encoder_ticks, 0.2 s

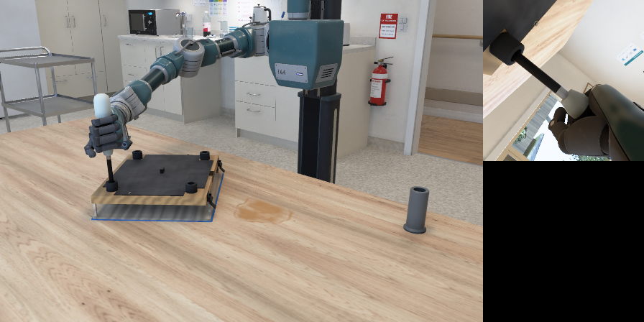R joints 86 3 -120 28 -130 -17 149, 882 41 181, 99 1 -11, -3 99 -14, 0, tips 35 64 102, 20 38 67, 5 37 67, -9 33 63, -22 32 59. Torso joints 614. Base. Camera 1328 961 472, -68 -66 -32, -69 72 -1
3025,2077,683,2364,574,1857,3739,0,35,64,102,20,38,67,5,37,67,-9,33,63,-22,32,59,614,0,0,2048

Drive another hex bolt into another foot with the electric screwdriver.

3017,2077,689,2358,573,1854,3725,0,34,65,102,21,46,57,5,45,61,-11,42,55,-22,40,49,614,0,0,2048
